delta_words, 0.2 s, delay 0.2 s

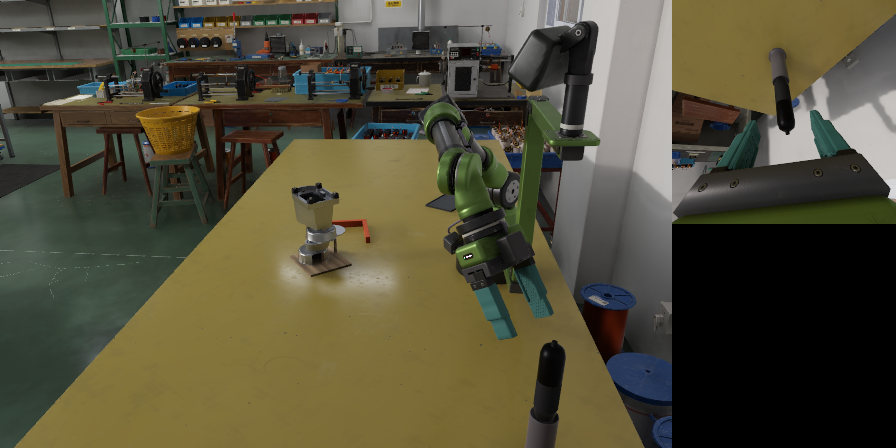R 242 417 625, 34 82 -46, 81 -1 59, 70. Camera 648, -1 39 92, 100 4 0

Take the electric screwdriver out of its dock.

R right 10 down 23 near 14 close 15
